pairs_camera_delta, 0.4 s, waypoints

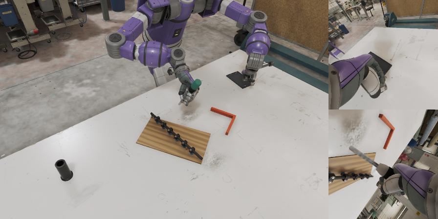R 85 -26 980, -33 84 -43, 90 42 13, 0, tips 35 64 103, 20 37 68, 5 36 67, -10 34 61. L 500 -142 1320, 20 82 54, 5 54 -84, 0, tips 17 -40 106, 19 -53 108, 6 -45 63, -10 -43 56. Base. Camera 1596, 1 -72 -69

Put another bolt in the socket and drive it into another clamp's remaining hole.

R: position x=+27 y=-3 z=+17 rotation rx=+12.1 ry=-3.3 rz=-12.1 thumb thumb_x=-1 thumb_y=+1 thumb_z=-1 index index_x=+0 index_y=+9 index_z=-11 middle middle_x=+0 middle_y=+7 middle_z=-8 ring ring_x=+0 ring_y=+9 ring_z=-8 | L: position x=-9 y=+12 z=-13 rotation rx=-4.0 ry=+12.7 rz=+3.3 thumb thumb_x=+1 thumb_y=-5 thumb_z=-2 index index_x=+1 index_y=+5 index_z=-2 middle middle_x=+0 middle_y=+0 middle_z=+0 ring ring_x=+0 ring_y=+0 ring_z=+1 | base forward=+0 left=+0 turn_left=+0.0
